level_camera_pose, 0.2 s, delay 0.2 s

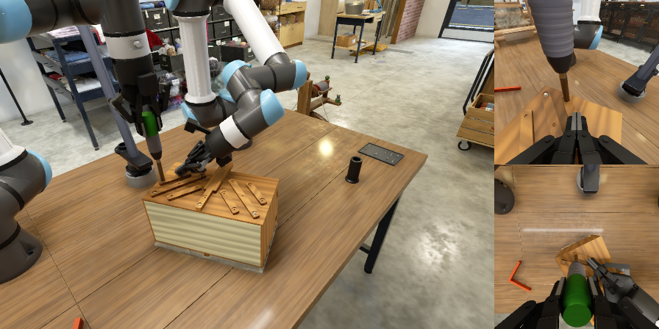R -230 276 573, 0 100 1, 69 -1 72, 31. L -176 419 598, -82 57 -9, -11 0 99, 0. Camera 619, -1 57 82, 100 3 0
R443569393500600501569499572031 L456605399418557491489500599000

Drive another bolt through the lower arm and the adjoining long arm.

R442570393500600502569499572021
